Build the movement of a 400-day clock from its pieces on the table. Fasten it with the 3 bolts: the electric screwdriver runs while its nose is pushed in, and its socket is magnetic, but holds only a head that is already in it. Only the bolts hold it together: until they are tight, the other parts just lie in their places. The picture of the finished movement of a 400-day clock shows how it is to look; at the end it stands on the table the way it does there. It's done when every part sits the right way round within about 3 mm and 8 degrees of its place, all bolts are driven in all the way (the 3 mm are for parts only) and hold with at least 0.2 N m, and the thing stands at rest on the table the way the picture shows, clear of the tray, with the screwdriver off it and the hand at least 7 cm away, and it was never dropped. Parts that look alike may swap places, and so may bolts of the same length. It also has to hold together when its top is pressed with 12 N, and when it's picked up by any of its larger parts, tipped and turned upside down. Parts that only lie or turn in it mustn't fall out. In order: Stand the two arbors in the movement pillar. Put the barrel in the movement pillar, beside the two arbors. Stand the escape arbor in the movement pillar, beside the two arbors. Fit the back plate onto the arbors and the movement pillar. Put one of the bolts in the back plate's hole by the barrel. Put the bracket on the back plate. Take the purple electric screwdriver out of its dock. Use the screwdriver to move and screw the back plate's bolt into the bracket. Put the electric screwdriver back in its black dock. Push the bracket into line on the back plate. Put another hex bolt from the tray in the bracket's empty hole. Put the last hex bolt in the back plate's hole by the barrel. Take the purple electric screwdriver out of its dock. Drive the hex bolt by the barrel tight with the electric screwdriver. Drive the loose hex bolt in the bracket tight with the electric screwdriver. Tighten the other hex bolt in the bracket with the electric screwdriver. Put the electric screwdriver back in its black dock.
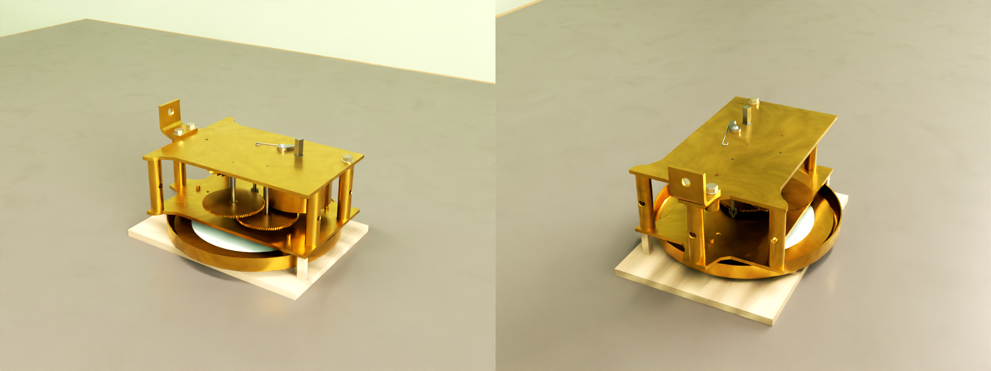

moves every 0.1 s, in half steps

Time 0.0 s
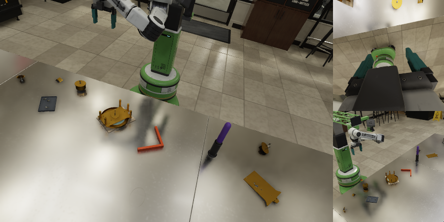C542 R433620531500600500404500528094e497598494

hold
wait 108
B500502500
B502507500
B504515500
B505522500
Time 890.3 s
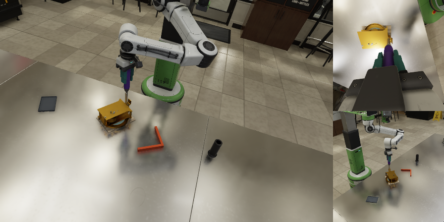C542 R475653458500600500564500577030e556601456

hold
hold
R499504502501500498500
hold
hold
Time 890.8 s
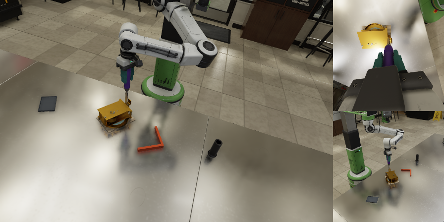C542 R475653459501600499564500577030e556601456

R500502500
hold
hold
R500506500
hold
R500506500
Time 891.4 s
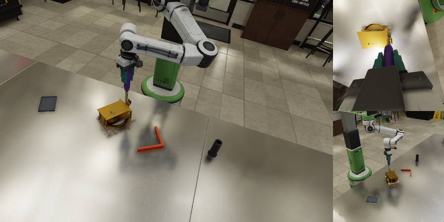C542 R475653459500600499563500577030e556601456

R502506501
R500506503
R502506501
hold
R500506500
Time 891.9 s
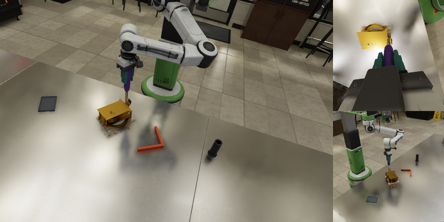C542 R475654459500600499564501577030e557602457

R499506502
hold
R500506500
R498508499
hold
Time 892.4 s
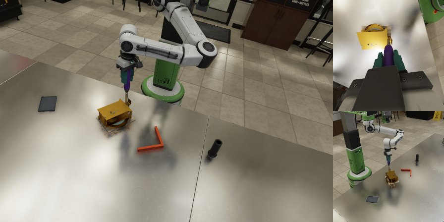C542 R475654459500600500563500577030e556602457

R500506500
hold
R502506501
R500508500
hold
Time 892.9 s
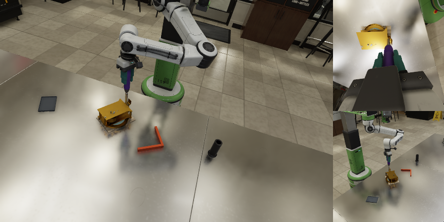C542 R475655459500600500563500577030e557602457

hold
hold
R500508500
hold
hold
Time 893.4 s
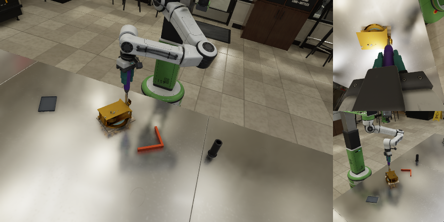C542 R475655459500600500563500577030e556602457

hold
hold
R500508500
hold
hold
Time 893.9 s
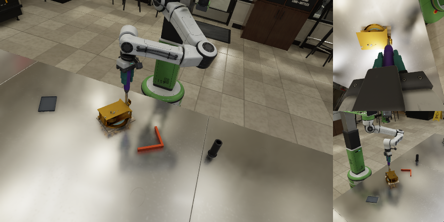C542 R475655459500600500563500577030e556603457

hold
hold
hold
R500508500
hold
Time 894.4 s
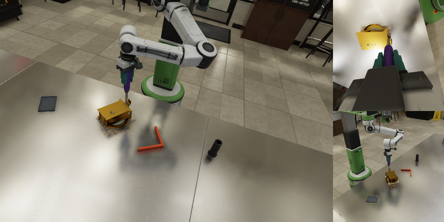C542 R475655459500600500563500577030e556603457

hold
hold
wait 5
Re489594538
hold
hold
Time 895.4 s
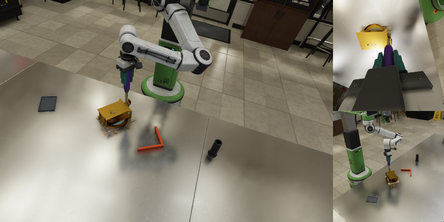C542 R475655459501600499564500577030e555614461

hold
R500502500e503494497
R500494500e502482491
R500488500e502474488
R500484500e503470487
